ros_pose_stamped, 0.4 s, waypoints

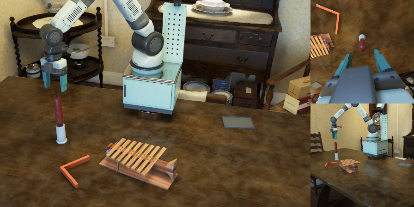R 365 -338 285, 3 -1 -100, -17 -98 0, 70. Camera 1684 339 1072, -84 -16 -51, -21 98 4
pose: {position: {x: 0.3652, y: -0.3376, z: 0.2846}, orientation: {x: 0.996, y: -0.087, z: 0.017, w: 0.002}}
gripper: {position: 0.0701}

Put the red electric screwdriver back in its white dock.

finished: true
